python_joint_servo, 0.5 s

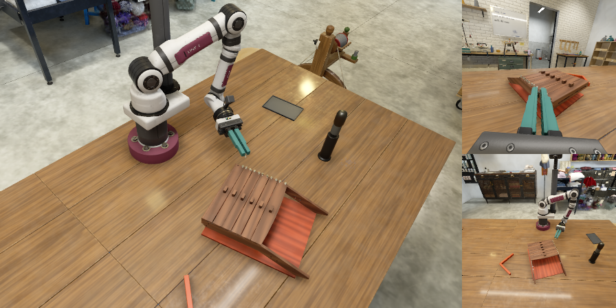R joints -71 61 135 -117 99 -14, 297 122 106, 91 -40 -12, -40 -91 -1, 6. Camera 682 -484 829, -41 56 -72, 75 65 8
arm.servo_j([-1.239, 1.057, 2.350, -2.047, 1.727, -0.244])
arm.gripper.move(0.006)

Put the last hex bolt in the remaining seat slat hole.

arm.servo_j([-1.190, 1.103, 2.434, -2.114, 1.744, -0.120])
arm.gripper.move(0.000)
